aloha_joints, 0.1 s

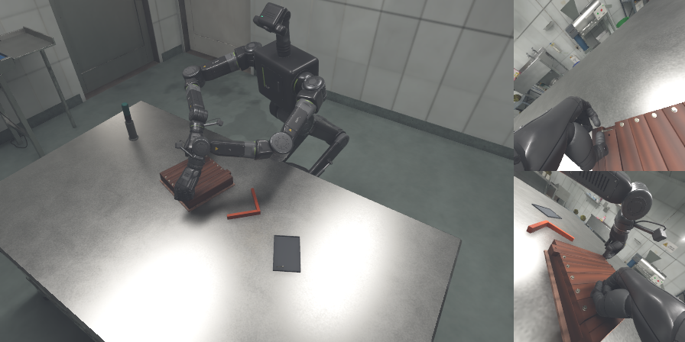R joints 82 24 -88 92 46 -32 35, 572 75 36, 22 28 -93, 60 72 36, 0, tips 34 68 98, 21 43 63, 5 40 64, -10 38 59, -22 37 55. L joints 78 25 -58 62 34 -77 52, 715 238 52, 0 0 -100, -93 -37 0, 3, tips 17 -34 106, 18 -60 108, 6 -44 75, -10 -40 66, -21 -39 60. Torso joints 188. Base. Camera 1042 1152 1059, -43 -59 -68, -81 59 1
[1.366, 0.436, -1.016, 1.086, 0.590, -1.336, 0.904, 0.03, 0.017, -0.034, 0.106, 0.018, -0.060, 0.108, 0.006, -0.044, 0.075, -0.010, -0.040, 0.066, -0.021, -0.039, 0.060, 1.430, 0.416, -1.540, 1.601, 0.795, -0.560, 0.618, 0.00, 0.034, 0.068, 0.098, 0.021, 0.043, 0.063, 0.005, 0.040, 0.064, -0.010, 0.038, 0.059, -0.022, 0.037, 0.055, 0.188, 0.000, 0.000, 0.000]

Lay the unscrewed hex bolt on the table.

[1.362, 0.433, -1.016, 1.080, 0.587, -1.329, 0.905, 0.03, 0.018, -0.034, 0.106, 0.018, -0.059, 0.108, 0.006, -0.044, 0.075, -0.010, -0.040, 0.066, -0.021, -0.039, 0.060, 1.405, 0.411, -1.548, 1.587, 0.760, -0.560, 0.621, 0.00, 0.032, 0.056, 0.107, 0.021, 0.042, 0.064, 0.005, 0.040, 0.064, -0.010, 0.038, 0.059, -0.022, 0.037, 0.055, 0.187, 0.000, 0.000, 0.000]
